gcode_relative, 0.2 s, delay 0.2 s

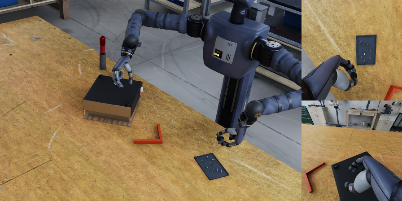R 574 -259 175, 7 53 -85, 96 -25 -7, 39, tips 15 20 124, 24 74 125, 6 74 125, -10 41 66, -21 39 60. L 494 266 93, 18 -83 -53, 5 -53 84, 16, tips 14 -30 125, 24 -61 125, 6 -61 125, -10 -43 56, -22 -42 51. Base. Camera 1741 876 1152, -64 -53 -55, -67 74 6

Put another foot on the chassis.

T1 G91 G1 X2.6 Y32.1 Z1.3 A4.1 B-2.7 C6.1 S39.4
T2 G91 G1 X11.7 Y-35.1 Z7.6 A-7.9 B-1.3 C0.5 S1.9
